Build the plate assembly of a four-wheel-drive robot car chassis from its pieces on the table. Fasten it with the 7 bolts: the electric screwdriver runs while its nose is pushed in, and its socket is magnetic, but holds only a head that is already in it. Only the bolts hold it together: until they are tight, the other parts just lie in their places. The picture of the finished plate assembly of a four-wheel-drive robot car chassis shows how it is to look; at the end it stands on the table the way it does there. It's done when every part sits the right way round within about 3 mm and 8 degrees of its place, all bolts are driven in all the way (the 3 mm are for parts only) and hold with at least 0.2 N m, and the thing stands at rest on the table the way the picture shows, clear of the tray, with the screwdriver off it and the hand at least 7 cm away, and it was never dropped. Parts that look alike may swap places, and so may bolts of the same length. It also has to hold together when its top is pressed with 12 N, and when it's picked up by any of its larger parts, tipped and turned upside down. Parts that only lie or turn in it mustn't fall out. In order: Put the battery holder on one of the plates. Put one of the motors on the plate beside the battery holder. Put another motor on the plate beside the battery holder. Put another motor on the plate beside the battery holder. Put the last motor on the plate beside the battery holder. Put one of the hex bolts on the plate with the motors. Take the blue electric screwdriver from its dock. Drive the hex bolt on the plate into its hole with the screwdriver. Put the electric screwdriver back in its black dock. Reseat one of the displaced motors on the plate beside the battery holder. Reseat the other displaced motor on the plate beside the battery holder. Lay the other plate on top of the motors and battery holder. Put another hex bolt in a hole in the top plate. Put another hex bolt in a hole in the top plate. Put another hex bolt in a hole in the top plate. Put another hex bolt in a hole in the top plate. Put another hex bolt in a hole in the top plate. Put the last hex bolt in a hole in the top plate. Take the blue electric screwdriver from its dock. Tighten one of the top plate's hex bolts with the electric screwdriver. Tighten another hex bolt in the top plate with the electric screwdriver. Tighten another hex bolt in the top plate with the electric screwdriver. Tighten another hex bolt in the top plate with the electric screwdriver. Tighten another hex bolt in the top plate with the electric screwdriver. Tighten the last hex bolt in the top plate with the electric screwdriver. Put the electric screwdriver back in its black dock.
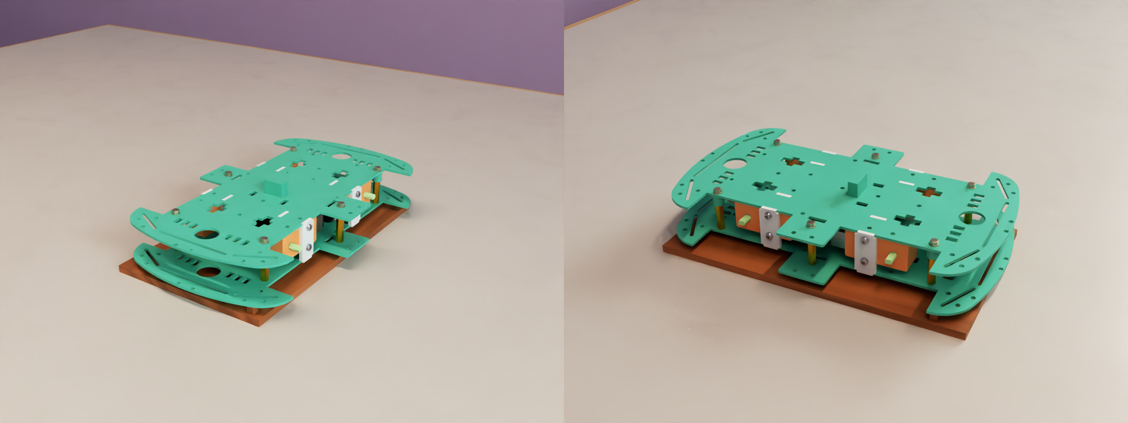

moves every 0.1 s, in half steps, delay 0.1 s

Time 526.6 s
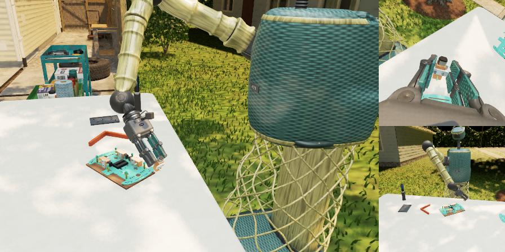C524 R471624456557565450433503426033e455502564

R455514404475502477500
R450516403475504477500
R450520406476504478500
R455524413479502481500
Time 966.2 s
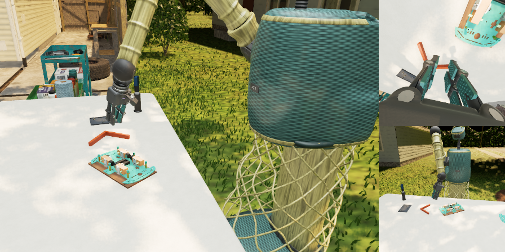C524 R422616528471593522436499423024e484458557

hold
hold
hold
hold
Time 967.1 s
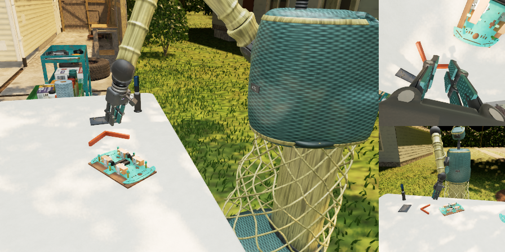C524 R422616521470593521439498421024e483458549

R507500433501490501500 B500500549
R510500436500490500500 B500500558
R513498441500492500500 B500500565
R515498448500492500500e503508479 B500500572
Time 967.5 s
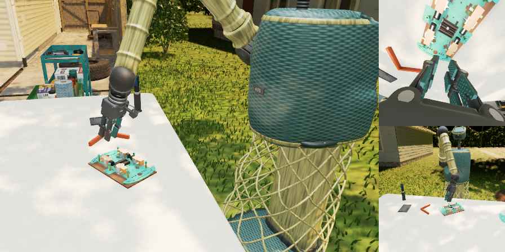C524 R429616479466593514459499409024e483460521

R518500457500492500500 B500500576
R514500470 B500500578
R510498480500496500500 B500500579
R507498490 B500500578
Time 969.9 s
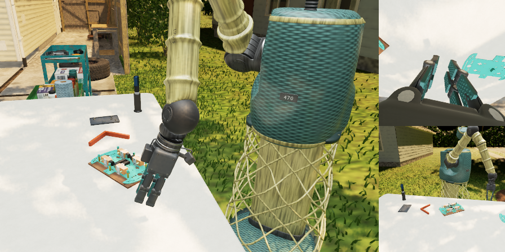C524 R474616400464593496506499400024e501458462

hold
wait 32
R501498496
R499496486500500497500
R496494472501498496500
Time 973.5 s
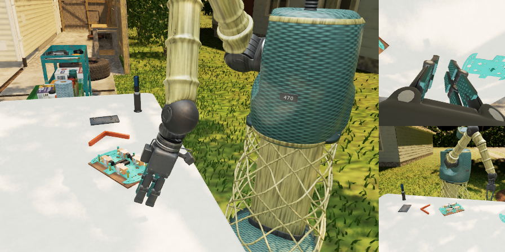C524 R475615398464593496506498400024e500458463

R492492455503496494500
R493490437504494490500e437534510
R489490420502494486500
R485492413504494484500e428558499
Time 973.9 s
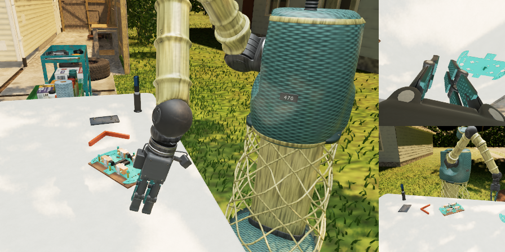C524 R473613386471596497510500401024e488465464

R485494410502492486500
R486496411502492486500e450566484
R485498410502492486500
R483506412501492484500
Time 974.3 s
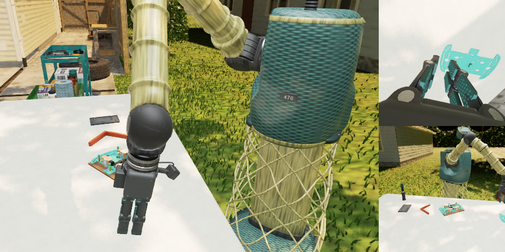C524 R469612366482598499516502401024e477480460

R486518411499492486500e473582464
R489530414501494487500
R489540417501494487500
R489548423499494489500
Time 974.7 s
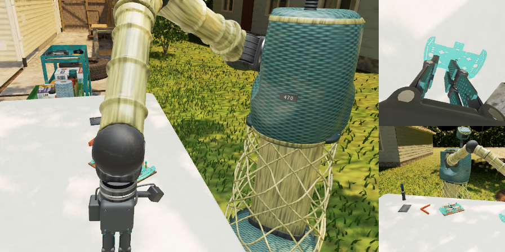C524 R466618348493600500521502402024e473499451

R490558437498494490500e500594459
R493562451498496493500
R494556468498498496500
R499542480499498499500
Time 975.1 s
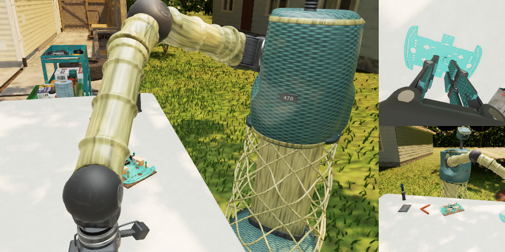C524 R464630337499600501523501403024e474517443

R504528493
R504516498
R501506499
hold
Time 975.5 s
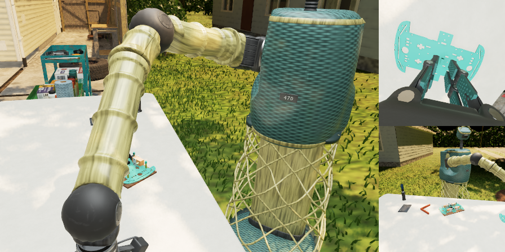C524 R464635336499600500524500403024e475520442

R501500501
hold
hold
hold
hold
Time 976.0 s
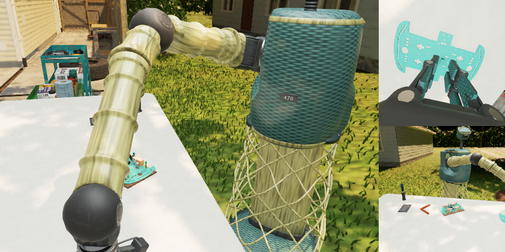C524 R464635336499600500524500403024e475520442

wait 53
R500500500
R500504500
R500512500
R501526501
R501536501500500497500e494528497
R500538503
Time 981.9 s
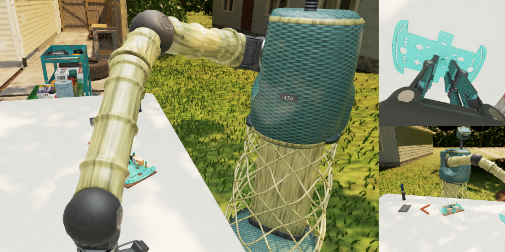C524 R464639336499600500524500403024e475523441

R499532501
R500522500
R501514499
R500508500
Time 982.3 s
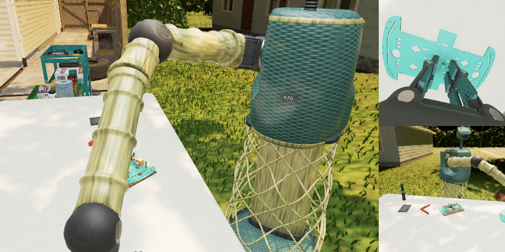C524 R464645336501600500524500403024e475527440

hold
R500500500
R501498499500500500476
hold
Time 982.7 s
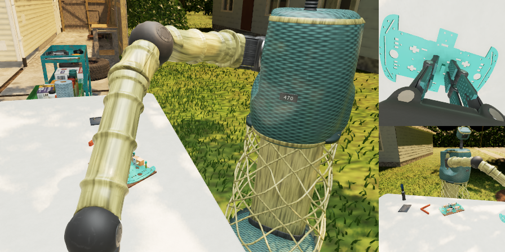C524 R464646336501600500524500403024e475528440

R501500501
hold
hold
R500500500
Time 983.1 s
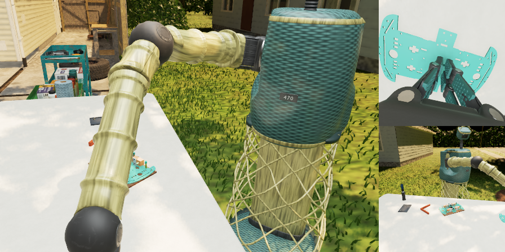C524 R464646336501600500524500403007e475528440

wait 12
R500496500
R499488501
R501472501
R501454501e493472510
R499436501
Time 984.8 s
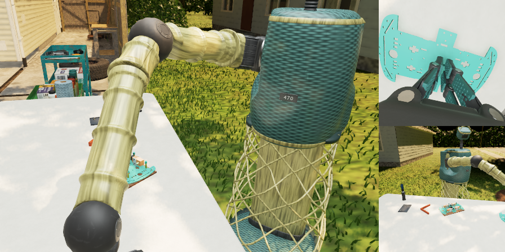C524 R464640337500600500524500403007e474524441

R496424502
R500416500e498452517
R504416501
R504422498
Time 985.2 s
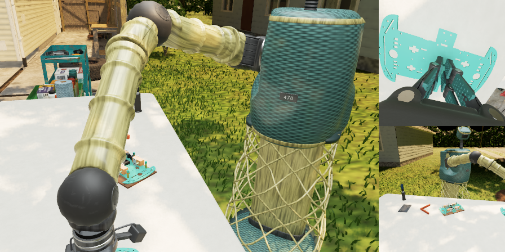C524 R464623337500600500524500403007e473513445

R503432497
R501454496
R501470499e499490504
R501484499
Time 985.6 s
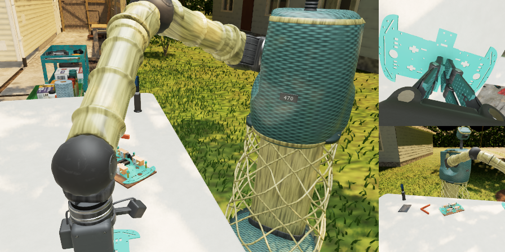C524 R464613336500600500524500403007e474507446

hold
hold
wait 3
R500500503
R498502509500496500500
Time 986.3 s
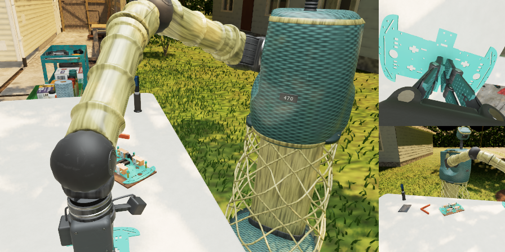C524 R464612336501600500524500403007e474507447

R495502517500490500500e498482509
R494504527500486500500e501472511
R492504536500484500500e499466516
R487506547500480500500e497462521
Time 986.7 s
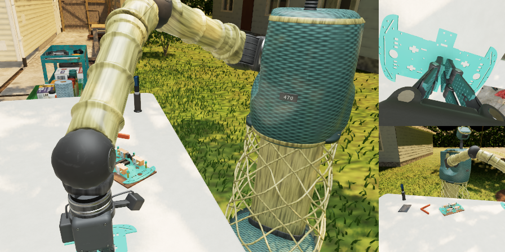C524 R463613341501600500532500405007e473502449

R480506560500476500500e497454527
R475510572500476500500e496450531
R470510583501476501500e497444536
R465508595501474501500e500440538
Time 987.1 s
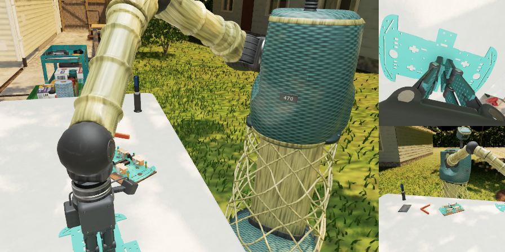C524 R458615354500600499548499412007e473491456

R460508607503476500500e502438542
R455506621501476499500e504434547
R452504632501478499500e505432551
R451500642501480501500e508434553
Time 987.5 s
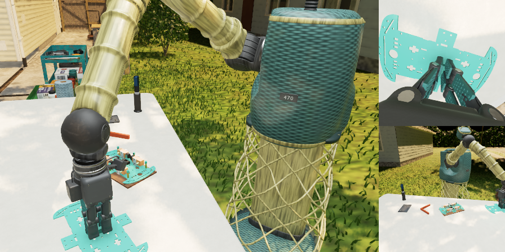C524 R449617378501600499563499422007e473477467

R452496651501482501500e511434556
R455494659503484500500e513436557
R458492665503488500500e514440559
R466490664503490500500e515444557
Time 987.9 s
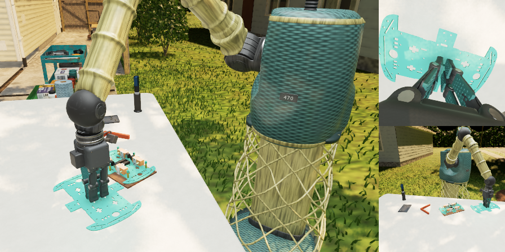C524 R439617412500600499572499431007e475463480

R475488664503492500500e517446556
R483486658503492500500e519450553
R491486649e519456550
R501486636503498500500e519462544
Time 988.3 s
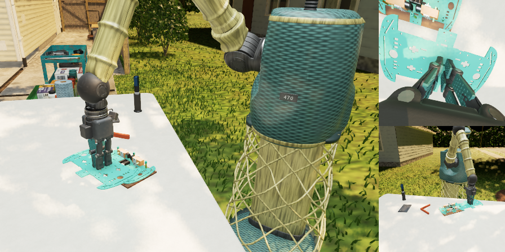C524 R434615446501600499577499436007e478453494

R507488623503498500500e517466540
R509490606e517472535
R511492589e515478528
R512494570
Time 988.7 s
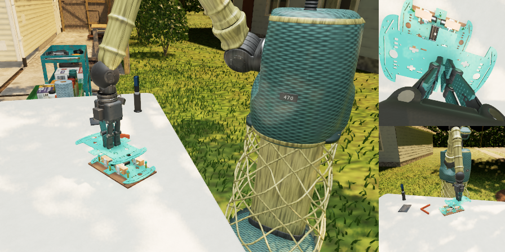C524 R436612472501600499577499436007e480446503

R509496549e510488512
R506498529
R505498510
R501498501
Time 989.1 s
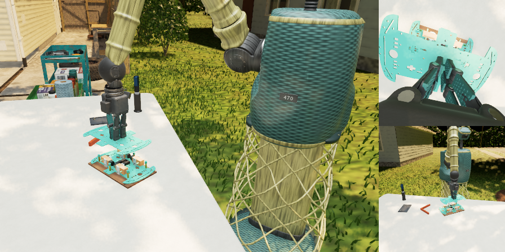C524 R438612481501600500577499436007e482445505

hold
hold
hold
hold
R501504499
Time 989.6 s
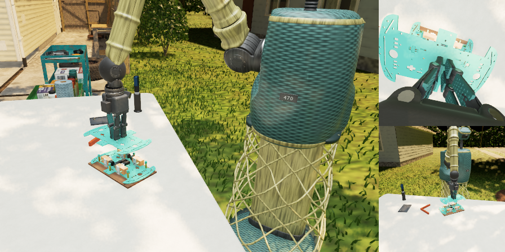C524 R438612481501600500577499436007e482445505

R501514501
R501532501
R499550501
R497562500
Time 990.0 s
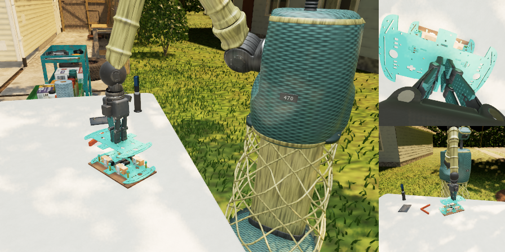C524 R438618482501600500577499436007e477449503

R501566499
R504556498
R504538498
R503520500
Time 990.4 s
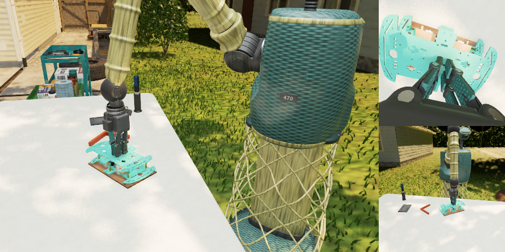C524 R438630481501600500577500436007e469458498

hold
hold
R501498499
hold
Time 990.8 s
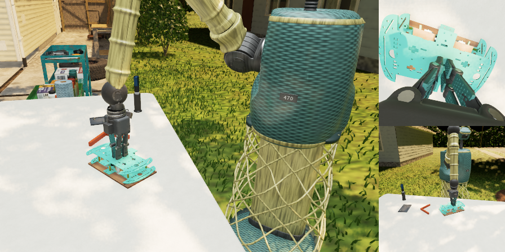C524 R438631481501600500577499436007e468458498

hold
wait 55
R504500504
R508504510
R509506514
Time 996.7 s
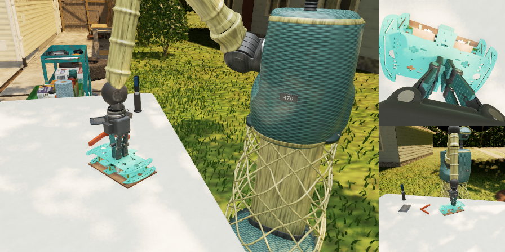C524 R438632482501600500577499436007e468459498

R509508514
R508506512
R505506507
hold
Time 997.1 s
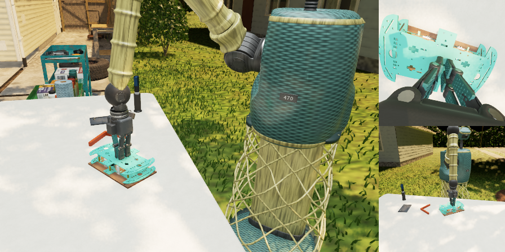C524 R440633484501600500577499436007e467459499

R500502500
hold
R501500501499500501515
R501500501
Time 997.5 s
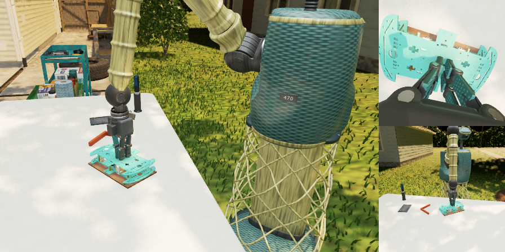C524 R440634485501600500577499436007e467460499

R500500503
R500500500501500499485
R504500498
R504498498500500500500
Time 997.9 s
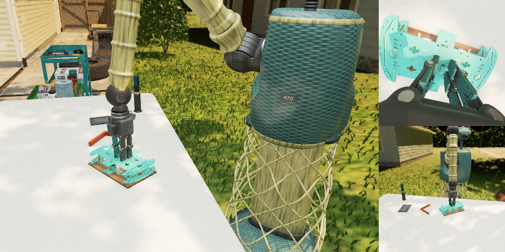C524 R440634485501600500577499436008e466460499

R500498503
R499498501
R501500499
hold
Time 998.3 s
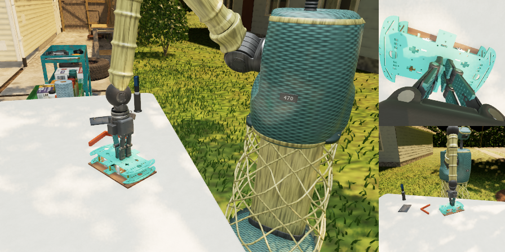C524 R440634485501600500577499436008e466460499

R499500501
R499500501
R501500499
R501500499
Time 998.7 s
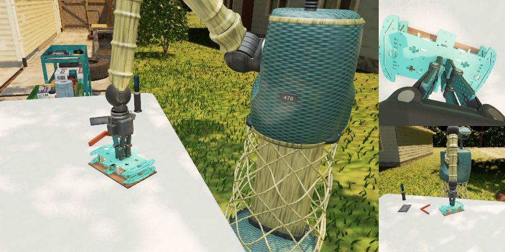C524 R440634485501600500577499436008e466460499

R499500499
hold
R501500499
hold
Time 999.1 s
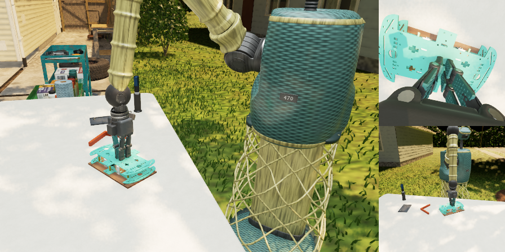C524 R440634485501600500577499436008e466460499

R500498500
R500498500
R501500499
hold
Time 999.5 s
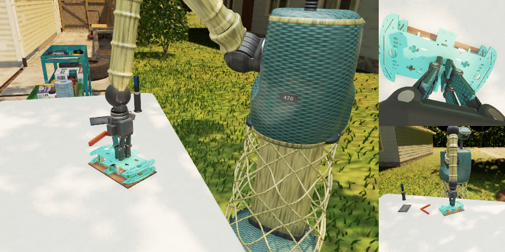C524 R440634485501600500577499436008e466460499

R503500500500500500506
hold
hold
hold
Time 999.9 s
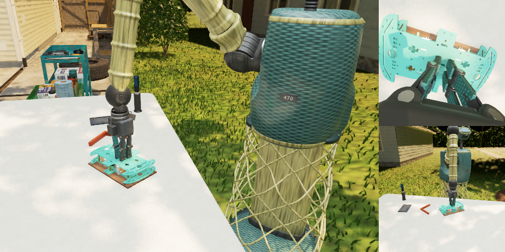C524 R440634485501600500577499436014e466460499

hold
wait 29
R500500500500500500495
hold
hold
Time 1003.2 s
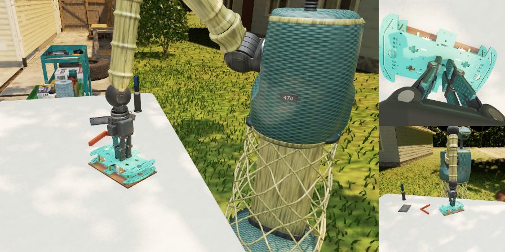C524 R440635485501600500577499436008e466460499

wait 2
R500498500500498500500
R499496501
R501496499500502500500
R506498497500504500500
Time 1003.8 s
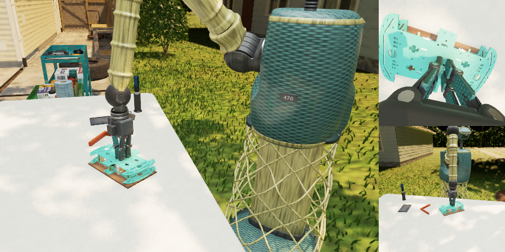C524 R440634485501600500578499437008e466460500

R501500499500504500500
R497500503
R499498501500496500500
R501498499500494500500
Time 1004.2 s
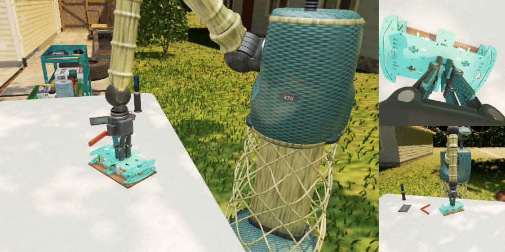C524 R440634485501600500576499435008e466460500

R500498500500496500500
R497500503
R501500501500502500500
R504500498500506500500
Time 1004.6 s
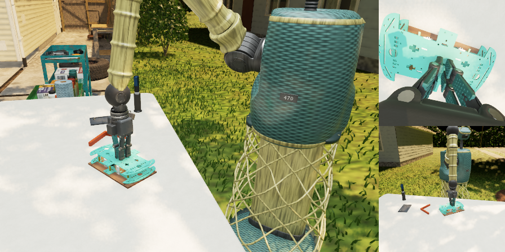C524 R439634485501600500578499438008e466460500

R503500500
R500498503
R501498501500496500500
R503500500500494500500
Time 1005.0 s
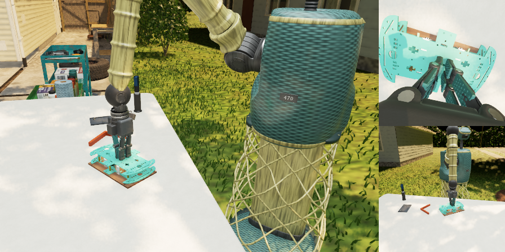C524 R440634485501600500577499436008e466460500

R501502499
R499500501
R499500499500504500500
R501500496499506501500
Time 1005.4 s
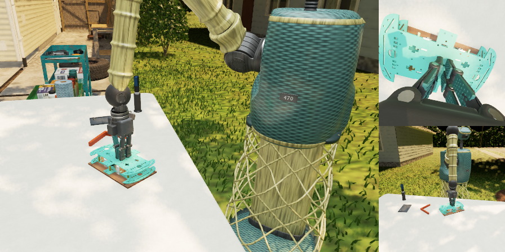C524 R440634485501600500578499437008e466460500

hold
R500498500500498500506
hold
hold
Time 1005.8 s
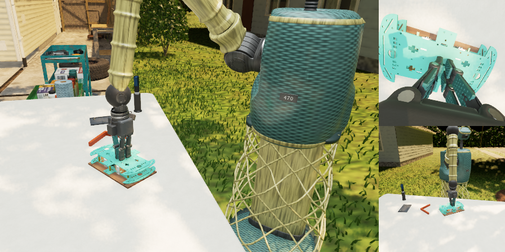C524 R440634485501600499577499436012e466460500

hold
hold
hold
hold
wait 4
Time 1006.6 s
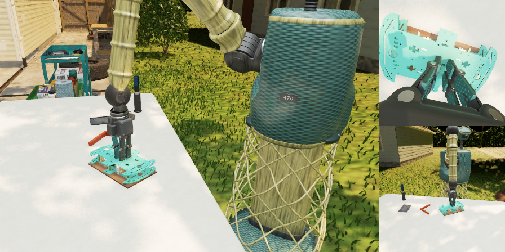C524 R440634485501600499577499436014e466460500

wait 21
R501500501500500500492
hold
hold
hold
R501498499
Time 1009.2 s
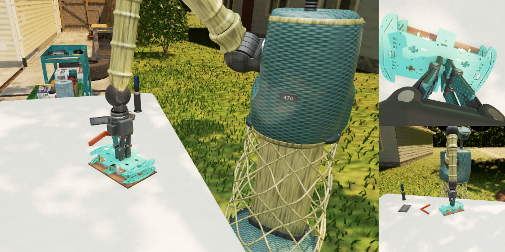C524 R440634485501600499577499436007e466460500

R500496497
R499494499
R500494500
hold
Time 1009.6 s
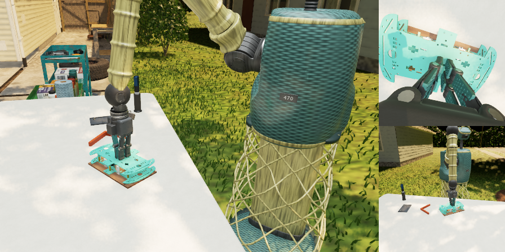C524 R439634485501600499577499436007e466460500

hold
R500502500501500501504
R501504499501502501500
R503502497
